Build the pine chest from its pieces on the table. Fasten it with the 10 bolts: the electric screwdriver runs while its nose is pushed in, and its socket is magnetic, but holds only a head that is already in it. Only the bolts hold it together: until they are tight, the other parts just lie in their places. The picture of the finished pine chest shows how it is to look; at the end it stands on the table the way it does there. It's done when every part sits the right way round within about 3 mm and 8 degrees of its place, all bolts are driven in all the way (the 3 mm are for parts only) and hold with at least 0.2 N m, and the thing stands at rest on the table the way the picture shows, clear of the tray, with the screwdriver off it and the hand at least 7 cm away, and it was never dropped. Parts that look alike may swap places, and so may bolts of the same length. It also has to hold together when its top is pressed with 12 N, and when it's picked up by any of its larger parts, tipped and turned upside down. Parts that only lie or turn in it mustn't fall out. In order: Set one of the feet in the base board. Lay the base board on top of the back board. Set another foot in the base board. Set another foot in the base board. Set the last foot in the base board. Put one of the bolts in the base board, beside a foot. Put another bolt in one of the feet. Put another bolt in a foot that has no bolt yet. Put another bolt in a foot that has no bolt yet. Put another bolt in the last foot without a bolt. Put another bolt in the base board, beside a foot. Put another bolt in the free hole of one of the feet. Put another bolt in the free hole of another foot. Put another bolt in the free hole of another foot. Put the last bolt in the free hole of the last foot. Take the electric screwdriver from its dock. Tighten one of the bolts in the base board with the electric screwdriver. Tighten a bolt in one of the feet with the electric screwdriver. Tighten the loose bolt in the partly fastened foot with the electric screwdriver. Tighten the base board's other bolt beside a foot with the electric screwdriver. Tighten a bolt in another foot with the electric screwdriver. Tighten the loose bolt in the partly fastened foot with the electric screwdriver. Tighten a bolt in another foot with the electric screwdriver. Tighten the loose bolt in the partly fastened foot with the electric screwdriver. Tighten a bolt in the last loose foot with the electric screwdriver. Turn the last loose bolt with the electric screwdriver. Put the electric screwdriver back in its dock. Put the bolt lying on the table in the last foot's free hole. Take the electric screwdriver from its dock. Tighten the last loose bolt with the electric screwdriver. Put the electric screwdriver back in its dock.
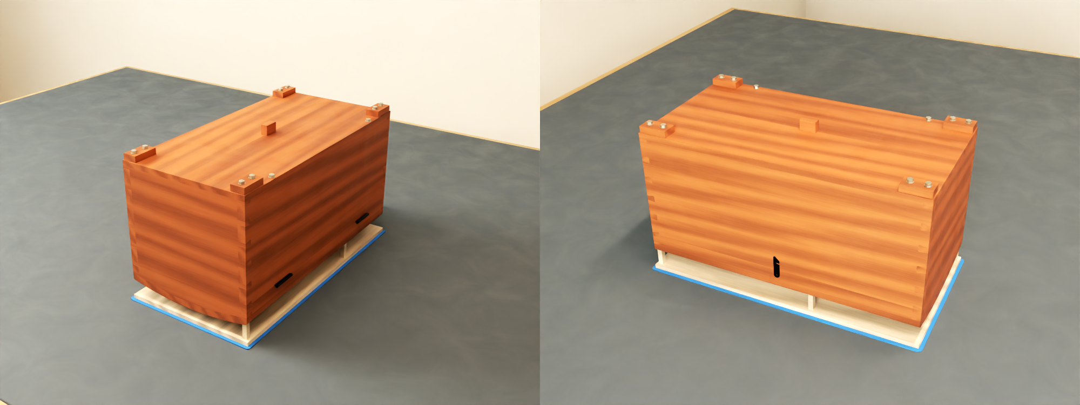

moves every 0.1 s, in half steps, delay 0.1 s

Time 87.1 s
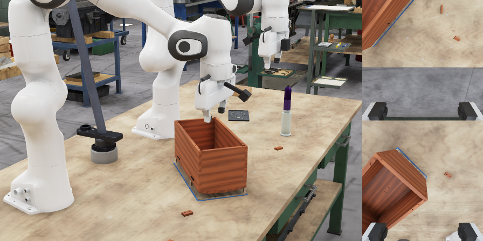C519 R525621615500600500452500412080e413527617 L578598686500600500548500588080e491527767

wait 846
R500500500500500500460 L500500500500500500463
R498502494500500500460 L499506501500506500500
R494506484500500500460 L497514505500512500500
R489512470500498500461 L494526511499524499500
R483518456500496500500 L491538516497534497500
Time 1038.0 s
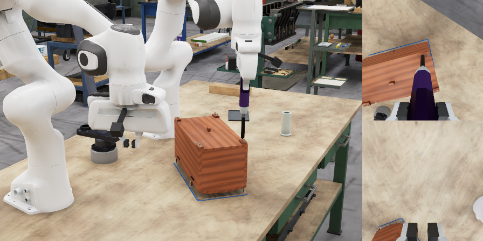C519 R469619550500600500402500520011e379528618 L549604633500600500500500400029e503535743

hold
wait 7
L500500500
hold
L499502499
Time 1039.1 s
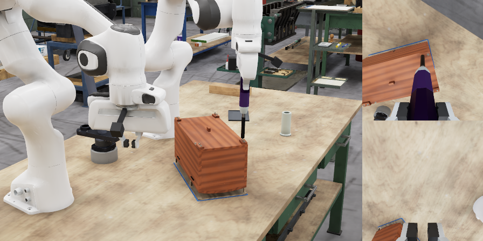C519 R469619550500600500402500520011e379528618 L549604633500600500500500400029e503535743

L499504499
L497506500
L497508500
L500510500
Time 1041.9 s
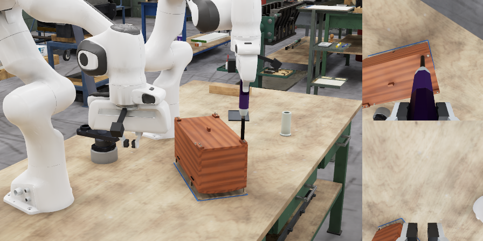C519 R469619550500600500402500520011e379528618 L549605633501600500500500400029e503535743

hold
hold
hold
hold
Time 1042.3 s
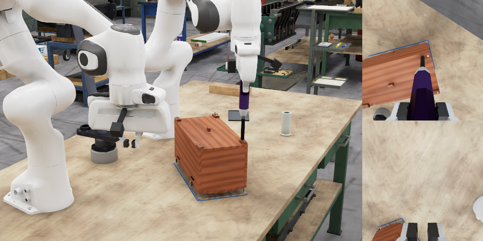C519 R469619550500600500402500520011e379528618 L549605633501600500500500400029e503535743

hold
L499510501
hold
hold
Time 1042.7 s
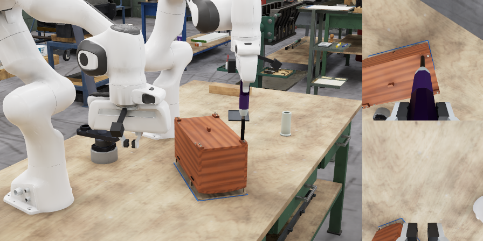C519 R469619550500600500402500520011e379528618 L549606633501600500500500400029e503535743

hold
hold
hold
hold
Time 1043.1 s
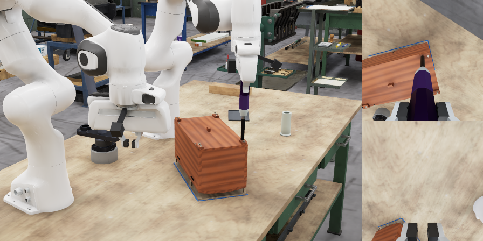C519 R469619550500600500402500520011e379528618 L549606633501600500500500400029e503535743

hold
hold
hold
hold
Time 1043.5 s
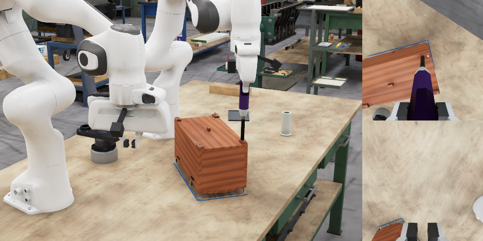C519 R469619550500600500402500520011e379528618 L549606633501600500500500400029e503535743

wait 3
L500504500
L503500500
hold
L501510501
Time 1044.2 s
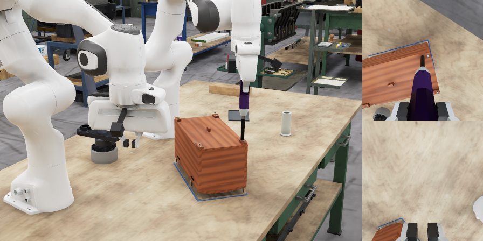C519 R469619550500600500402500520011e379528618 L549605633501600500500500400029e503535743

L501512501
hold
hold
L501504501
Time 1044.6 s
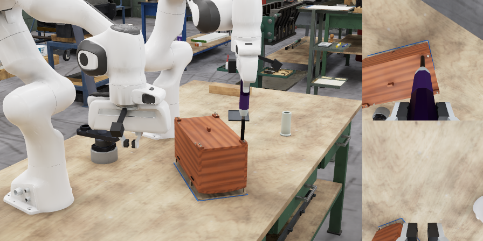C519 R469619550500600500402500520011e379528618 L549606633501600500500500400029e503535743

L501498501
L500490500
L497482500
L492474500
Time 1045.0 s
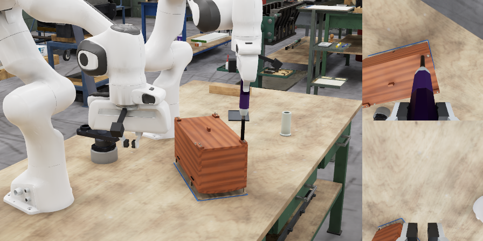C519 R469619550500600500402500520011e379528618 L549605633501600500500500400029e503535743

L489476499
L490488501
L494494502
L497496500
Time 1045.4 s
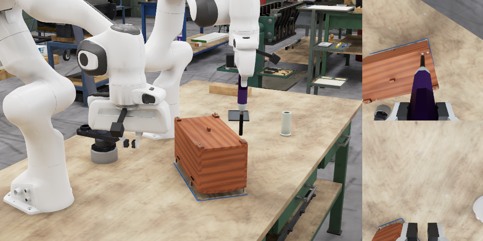C519 R469619550500600500402500520011e379528618 L547601633501600500500500400029e501534744

hold
hold
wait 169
L500498503
L498494504500502500500
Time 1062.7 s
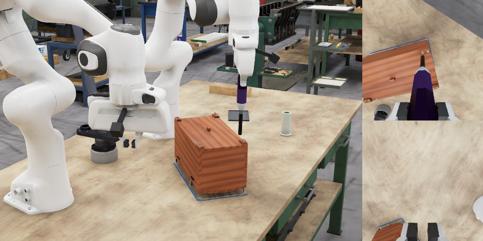C519 R469619550500600500402500520011e379528618 L547601633501600500500500400029e501534744

L496490514500504500500
L493486525500506500500
L489484542500510500500
L484482557500514500500
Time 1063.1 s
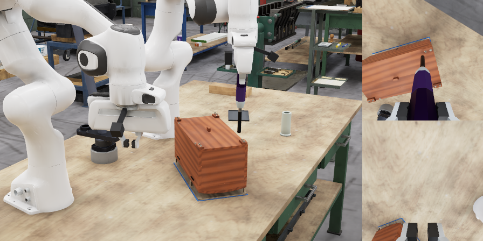C519 R469619550500600500402500520011e379528618 L546599637501600500496500400029e498532748

L480482574500520500500
L478482587500524500500
L476486596500526500500
L473488602500530500500
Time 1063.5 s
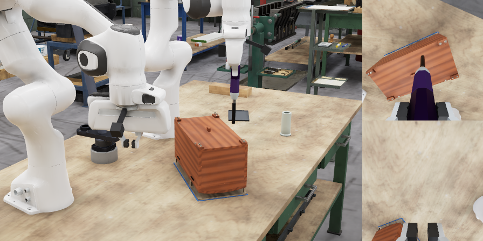C519 R469619550500600500402500520011e379528618 L542596653501600499480499402029e487527763

L473494605503534500500
L474496606503536500500
L474498603503540500500
L474500600501546499500
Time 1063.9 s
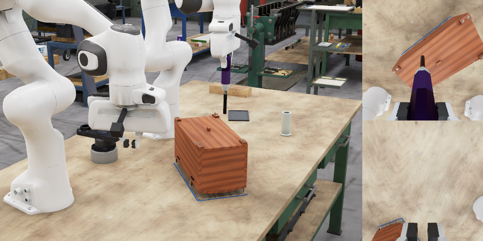C519 R469619550500600501402500520011e379528618 L536595675501600499455499410029e473527781

L476506594501550499500
L480510582501552501500
L483514566501550501500
L489514550503546500500
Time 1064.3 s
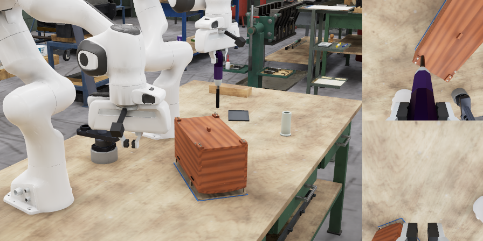C519 R469619550500600500402500520011e379528618 L532597694501600498426499433029e465531797

L492512536501540499500
L496510522500530500500
L497508511500520500500
L498506504
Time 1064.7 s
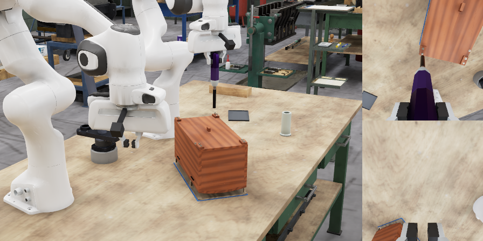C519 R469619550500600500402500520011e379528618 L530600701501600498410499455029e465533803

L501502501500504500500
hold
hold
hold
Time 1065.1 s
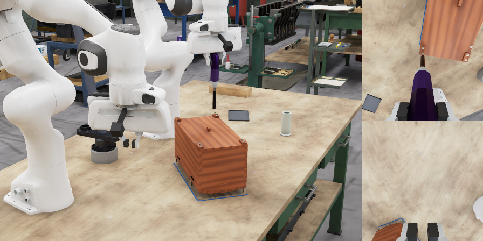C519 R469619550500600500402500520011e379528618 L530601701501600498409500458029e465533803

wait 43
L500500500
L500500497
L502502496
L503504495
L503506495
